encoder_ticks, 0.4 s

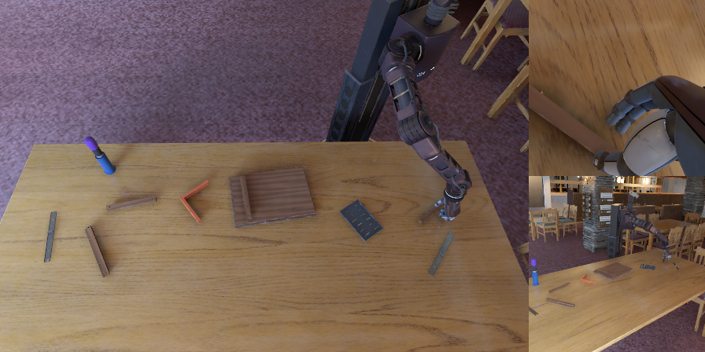R joints 86 33 -124 73 84 -43 46, 550 -188 26, -37 -2 -93, 93 3 -37, 27, tips 13 20 104, 20 59 105, 6 60 105, -8 34 55, -18 33 50. Torso joints 665. Base. Camera 665 -1087 1180, -44 28 -85, 52 86 2
3022,2423,632,2881,2999,1563,2576,27,13,20,104,20,59,105,6,60,105,-8,34,55,-18,33,50,665,0,0,2048

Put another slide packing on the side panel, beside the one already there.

2981,2501,671,3025,2560,1619,2917,39,13,13,104,20,67,105,6,66,105,-8,33,55,-18,33,49,670,0,0,2048
